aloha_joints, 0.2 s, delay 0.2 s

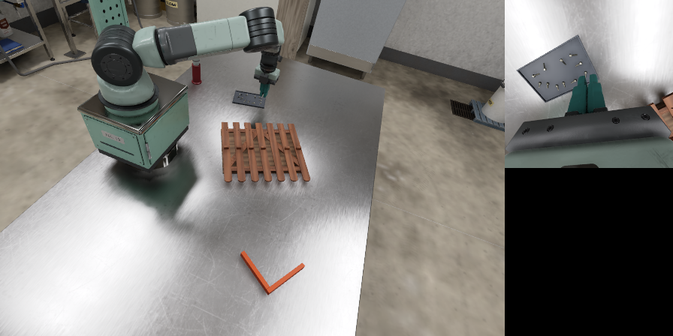R joints -31 76 54 83 111 -54 15, 265 475 65, 0 6 -100, 100 -2 0, 6. Camera 527 -560 773, -16 64 -75, 92 37 12
[-0.533, 1.322, 0.949, 1.453, 1.930, -0.949, 0.254, 0.06]

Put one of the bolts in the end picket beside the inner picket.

[-0.496, 1.284, 0.918, 1.500, 1.902, -0.884, 0.568, 0.00]
